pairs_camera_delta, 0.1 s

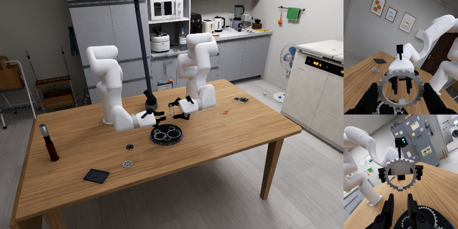R -64 11 1387, 93 -21 30, 33 84 -43, 27. L 10 -23 1377, -93 22 -30, -34 -80 49, 82. Camera 902, -3 -86 -52

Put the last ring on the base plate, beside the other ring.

R: position x=+4 y=-1 z=+1 rotation rx=+0.1 ry=+0.1 rz=-0.2 | L: position x=+0 y=+0 z=+0 grip=-8
